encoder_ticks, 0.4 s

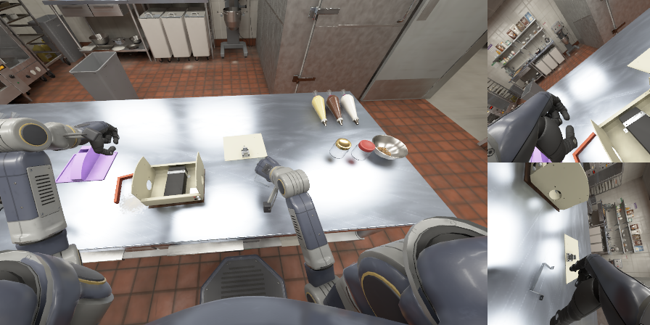R joints -10 -1 -4 116 -2 -67 -45, 460 -135 103, 40 -36 -84, 68 74 0, 65, tips 15 -9 124, 15 98 126, 6 44 75, -10 40 66, -21 39 60. L joints 67 50 -42 102 46 -89 -2, 504 397 263, 14 0 -99, -99 0 -14, 3, tips 18 -34 106, 18 -60 108, 6 -44 74, -10 -40 66, -21 -39 60. Torso joints 580. Base. Camera 106 -4 672, 59 -5 -80, -7 -100 0
1937,2033,2001,3372,2030,1282,1539,65,15,-9,124,15,98,126,6,44,75,-10,40,66,-21,39,60,2809,2614,1574,3211,2574,1036,2029,3,18,-34,106,18,-60,108,6,-44,74,-10,-40,66,-21,-39,60,580,0,0,2048

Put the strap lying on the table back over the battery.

1924,1928,2019,3347,2145,1486,1268,65,15,-9,124,15,102,124,6,43,75,-10,40,66,-21,39,59,2808,2614,1573,3210,2573,1037,2029,3,18,-34,106,18,-59,108,6,-44,73,-10,-41,65,-21,-39,59,580,0,0,2048
